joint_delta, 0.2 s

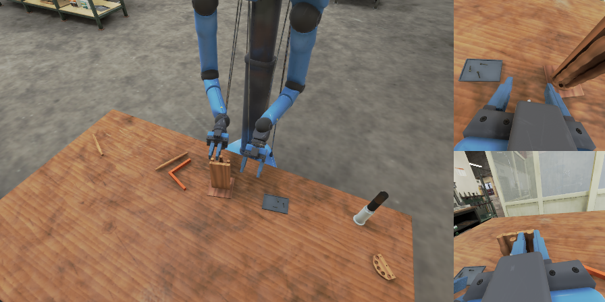R joints -39 -7 92 -105 -23 104, 530 34 954, 96 28 0, 28 -96 2, 19. L joints -10 -20 109 -14 -43 19, 472 185 848, 77 5 -64, 5 -100 -2, 68. Torso joints 720. Base. Camera 1077 361 1724, -59 -28 -76, -43 90 -1

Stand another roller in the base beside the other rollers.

R490483516502490499500 B500500500
